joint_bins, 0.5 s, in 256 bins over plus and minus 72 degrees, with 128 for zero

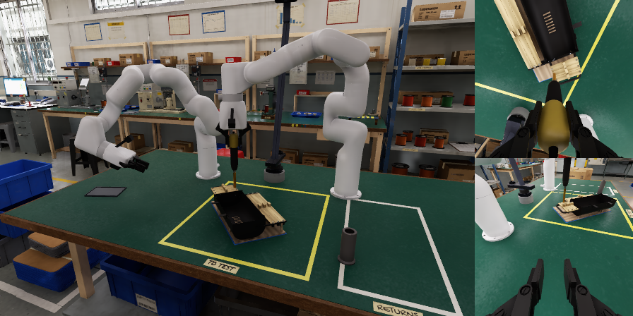R joints -31 31 -16 105 29 108 -166, 367 -482 135, -28 86 -42, 95 31 0, 30. L joints 27 0 34 112 -1 69 -99, 293 -83 259, 0 1 -100, 35 -94 -1, 34. Camera 1280 342 530, -88 -37 -30, -38 92 -2

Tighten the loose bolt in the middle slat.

128 128 128 128 128 128 128 86 128 128 128 128 128 128 128 0
